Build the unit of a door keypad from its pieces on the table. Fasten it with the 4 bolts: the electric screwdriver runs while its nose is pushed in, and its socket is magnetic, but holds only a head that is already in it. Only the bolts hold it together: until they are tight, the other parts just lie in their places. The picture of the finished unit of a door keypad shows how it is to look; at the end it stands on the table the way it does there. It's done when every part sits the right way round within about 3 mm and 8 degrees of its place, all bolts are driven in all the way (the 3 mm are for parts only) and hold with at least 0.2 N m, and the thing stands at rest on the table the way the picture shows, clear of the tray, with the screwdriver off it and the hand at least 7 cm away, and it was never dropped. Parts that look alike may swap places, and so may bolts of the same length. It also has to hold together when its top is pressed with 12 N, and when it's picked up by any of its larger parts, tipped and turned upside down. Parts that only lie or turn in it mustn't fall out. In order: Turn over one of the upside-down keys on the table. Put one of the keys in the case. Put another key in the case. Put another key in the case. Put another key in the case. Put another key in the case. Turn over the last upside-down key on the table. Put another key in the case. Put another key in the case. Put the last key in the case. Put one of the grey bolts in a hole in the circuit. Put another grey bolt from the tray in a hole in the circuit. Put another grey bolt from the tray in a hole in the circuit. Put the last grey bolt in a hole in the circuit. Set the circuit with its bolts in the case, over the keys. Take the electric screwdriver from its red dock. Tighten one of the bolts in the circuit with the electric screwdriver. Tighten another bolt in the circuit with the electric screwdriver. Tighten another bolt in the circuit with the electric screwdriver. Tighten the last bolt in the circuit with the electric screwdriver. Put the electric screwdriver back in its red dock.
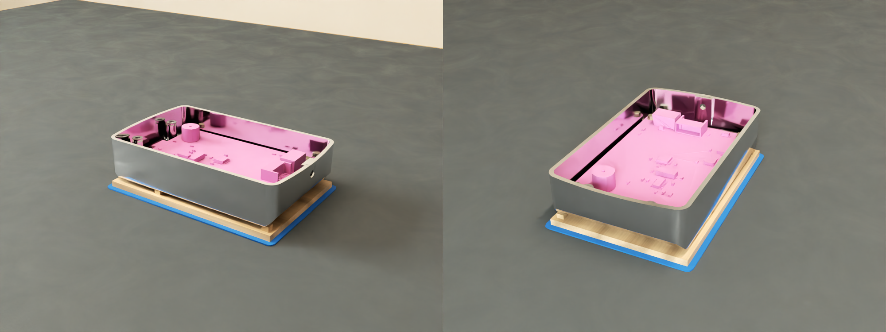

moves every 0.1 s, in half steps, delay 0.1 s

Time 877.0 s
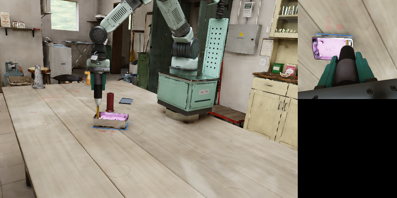C515 R448561493500600500402500480037e507448506

R500464500
R506450505
R531452522
R562466542
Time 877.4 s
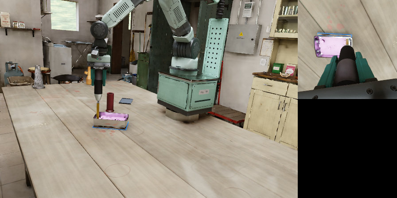C515 R449553493500600500402500480037e512442510

R579480552
R585490553
R586494551
R577496546
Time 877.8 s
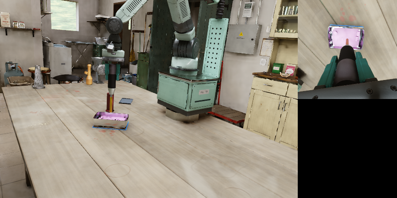C515 R466550504499600500402499480037e523432519

R557496535
R535498522
R515498511
R505498504
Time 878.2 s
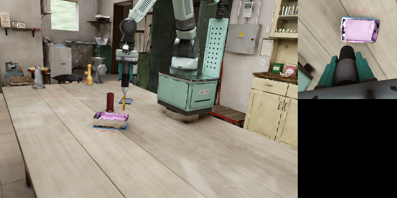C515 R477550511500600500402500480037e527428524

R500498500
hold
hold
hold
hold
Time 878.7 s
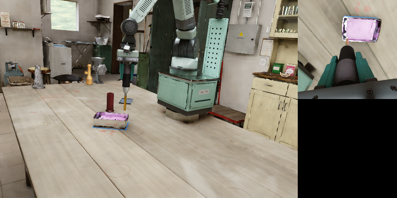C515 R477550511500600500402500480037e527428524

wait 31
R500500500
R501508502
R503520500
R503530500
R501530502
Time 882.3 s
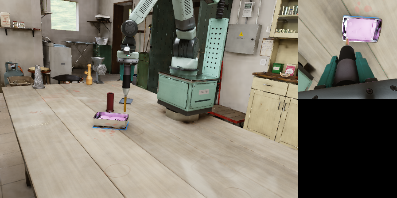C515 R477553511500600500402500480037e525430521

R501524502
R500516500
R500508500
R498504501
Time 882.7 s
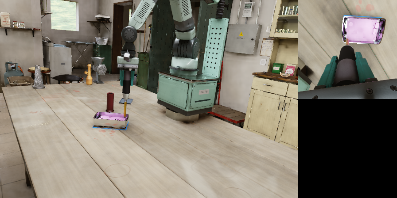C515 R477558511500600500402500480037e522432520

hold
R500502500
hold
hold
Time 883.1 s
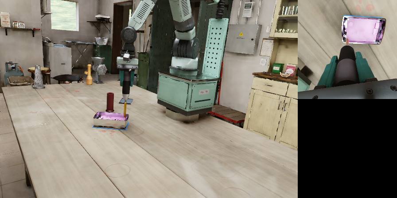C515 R477558511500600500402500480037e522432519

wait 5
R500504500
hold
R500506500
hold
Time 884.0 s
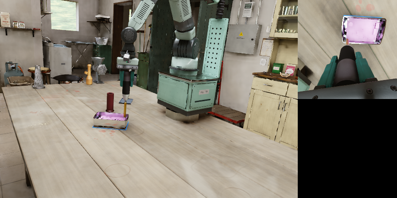C515 R477559511500600500402500480037e522432519

hold
R501506502
hold
hold
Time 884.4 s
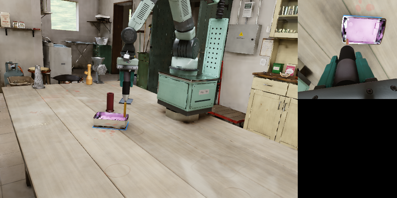C515 R477559511500600500402500479037e521432519

R500506500
hold
hold
hold
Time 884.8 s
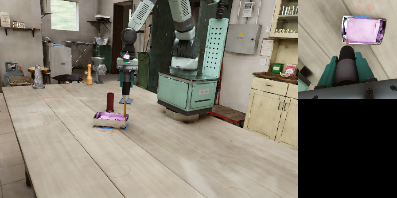C515 R477560511500600500402500480037e521432519

R500506500
hold
R500506500
hold
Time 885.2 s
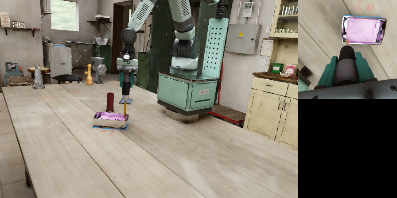C515 R477560511500600500402500479037e521433519

R500506500
hold
R500508500
hold
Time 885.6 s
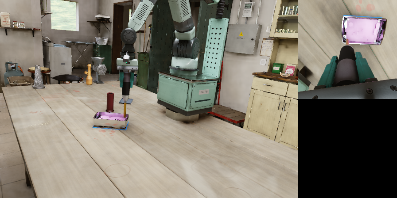C515 R477560511500600500402500479037e520433519

hold
hold
hold
R501506502
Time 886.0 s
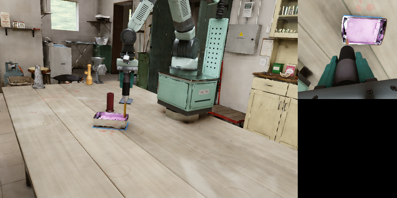C515 R477560511500600500402500480037e520433519

hold
hold
hold
R500506500
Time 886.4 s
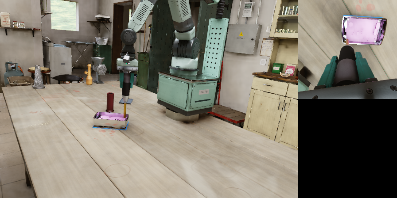C515 R477560511500600500402500480037e520433519

hold
hold
hold
hold
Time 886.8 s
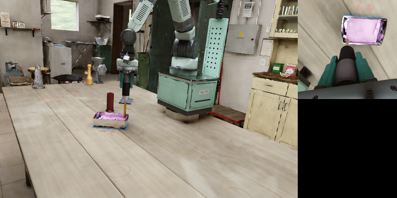C515 R477561511500600500402500480037e520433519

hold
hold
hold
R500506500
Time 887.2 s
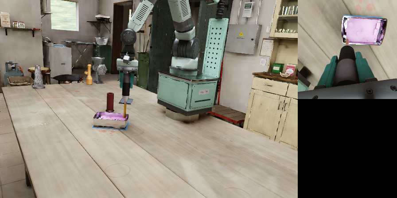C515 R477561511500600500402500480037e520433519

hold
R500506500
hold
R501508502
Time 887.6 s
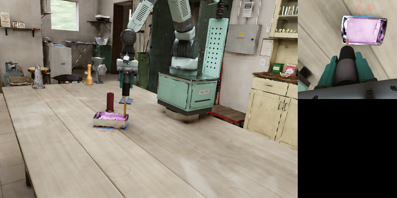C515 R477561511500600500402500480037e520433519

hold
hold
R500506500
hold
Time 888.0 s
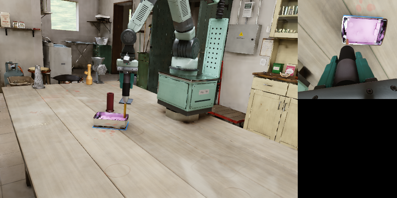C515 R477561511500600500402500479037e520433519

hold
R501508502
hold
hold
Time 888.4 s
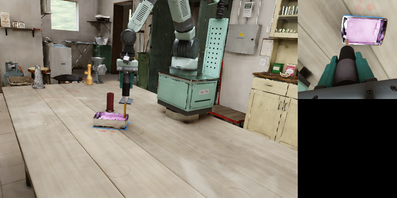C515 R477561511500600500402500480037e520433519

hold
R500506500
hold
R500508500
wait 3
R501506502
hold
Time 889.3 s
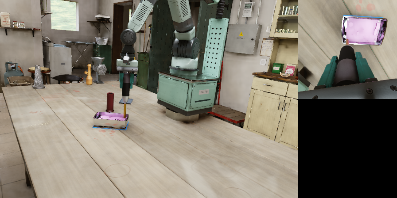C515 R477561511500600500402500480037e520433519

hold
R500508500
hold
hold
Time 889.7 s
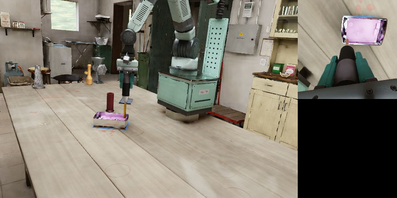C515 R477561511500600500402500480037e520433519

hold
R501506502
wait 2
R500508500
hold
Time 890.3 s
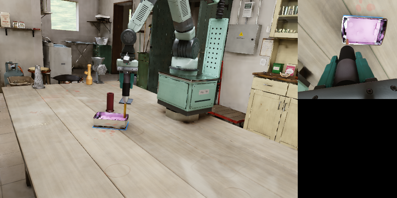C515 R477561511500600500402500480037e520433519

hold
hold
hold
hold
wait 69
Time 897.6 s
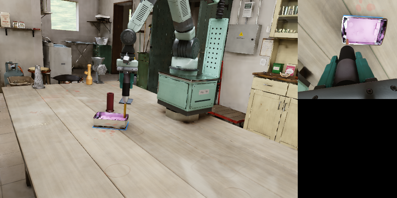C515 R477561511500600500402500480037e520433519

hold
hold
hold
hold
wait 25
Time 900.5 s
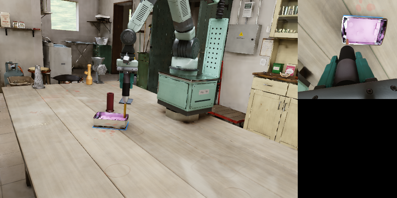C515 R477561511500600500402500480037e520433519

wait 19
R501504502
R503494500
R502480499
R500466500
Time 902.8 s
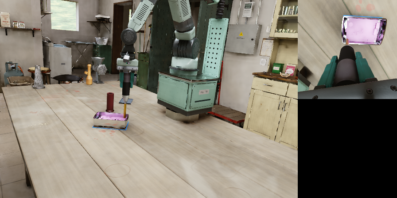C515 R477559511499600500402499479037e522432519

R493448507500502497500
R485438523500508500500
R474440543500516500500
R462450564500522500500
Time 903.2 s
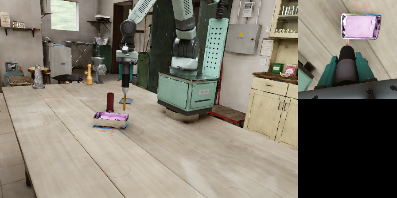C515 R473546518500600500401500488037e527427526

R453460578500528500500
R451466582500528500500
R452468584501528502500
R452470581501530502500
